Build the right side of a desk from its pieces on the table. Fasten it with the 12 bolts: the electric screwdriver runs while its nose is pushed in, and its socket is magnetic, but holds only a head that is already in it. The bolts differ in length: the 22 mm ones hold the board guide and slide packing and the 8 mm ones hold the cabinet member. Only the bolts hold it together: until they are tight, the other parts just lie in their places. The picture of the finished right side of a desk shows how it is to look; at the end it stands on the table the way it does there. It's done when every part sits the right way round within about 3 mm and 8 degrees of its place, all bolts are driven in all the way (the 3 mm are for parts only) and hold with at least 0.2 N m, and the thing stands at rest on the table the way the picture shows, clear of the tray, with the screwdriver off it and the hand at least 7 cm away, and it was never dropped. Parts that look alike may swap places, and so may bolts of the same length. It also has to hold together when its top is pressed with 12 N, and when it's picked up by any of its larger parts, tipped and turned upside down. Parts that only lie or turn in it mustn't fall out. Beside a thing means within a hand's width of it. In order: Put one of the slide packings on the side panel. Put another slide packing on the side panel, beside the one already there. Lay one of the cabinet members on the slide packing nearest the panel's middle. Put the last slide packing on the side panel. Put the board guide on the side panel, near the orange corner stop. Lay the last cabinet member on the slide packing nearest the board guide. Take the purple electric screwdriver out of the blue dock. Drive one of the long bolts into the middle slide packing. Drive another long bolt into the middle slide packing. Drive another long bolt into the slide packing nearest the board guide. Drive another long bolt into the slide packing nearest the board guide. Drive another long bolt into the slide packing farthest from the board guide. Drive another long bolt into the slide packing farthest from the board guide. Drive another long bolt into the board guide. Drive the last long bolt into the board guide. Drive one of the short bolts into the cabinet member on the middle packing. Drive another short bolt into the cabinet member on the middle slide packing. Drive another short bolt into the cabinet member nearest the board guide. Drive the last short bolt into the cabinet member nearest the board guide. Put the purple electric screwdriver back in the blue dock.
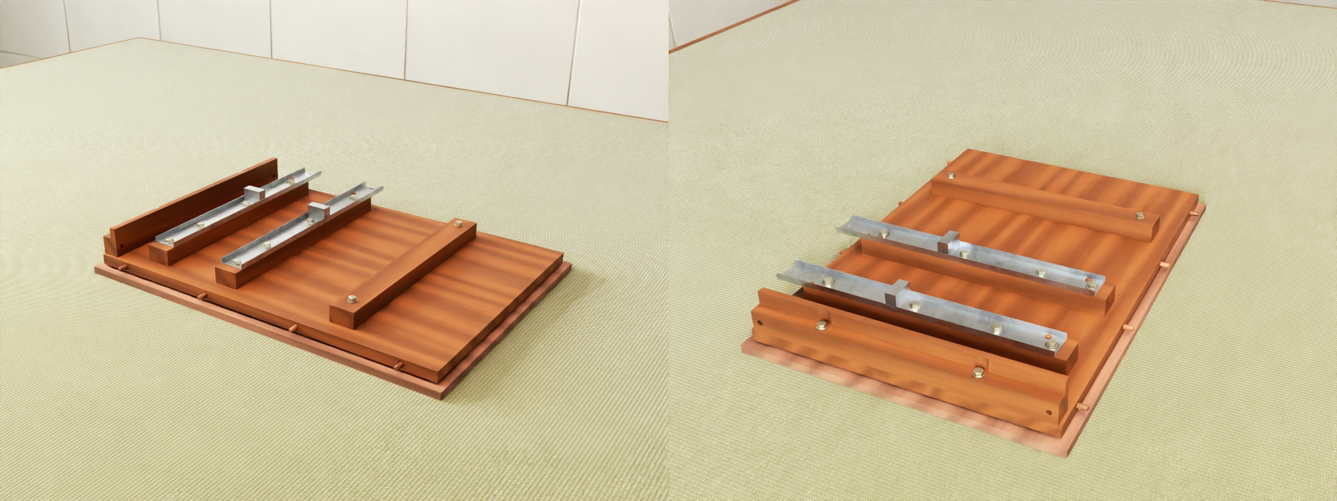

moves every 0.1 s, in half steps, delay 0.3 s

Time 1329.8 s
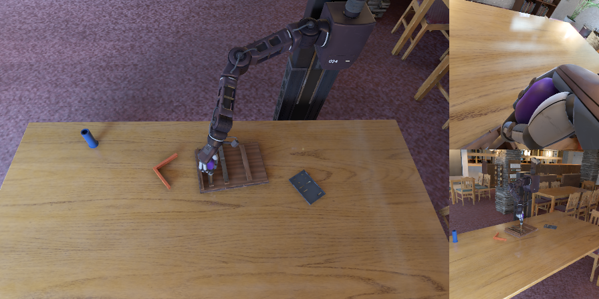C559 R488755380514597483423500436018t518524604i520553604m505557603r492536547l482535543e515692465

R502524500504502500500
hold
R502524500
hold
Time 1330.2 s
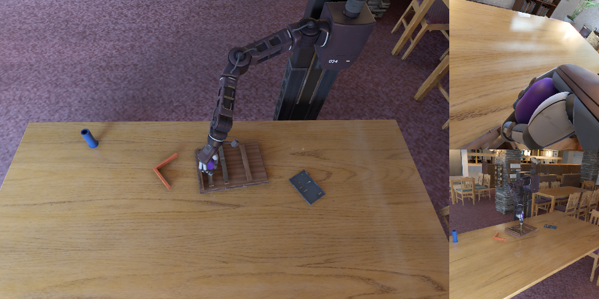C559 R488756380514597483423500437018t518524604i520553604m505557603r492536547l482535543e515692465

hold
hold
R502526500
hold
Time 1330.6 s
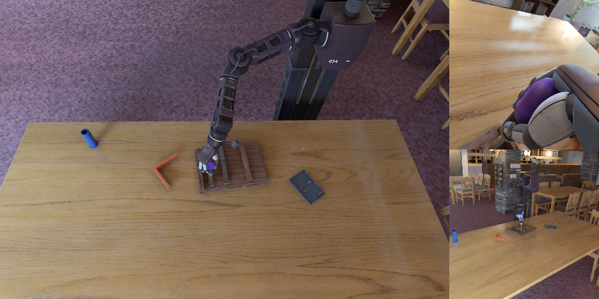C559 R488756380514598483422500437018t518524604i520553604m505557603r492536547l482535543e516692465

R502526500504502500500
hold
hold
hold
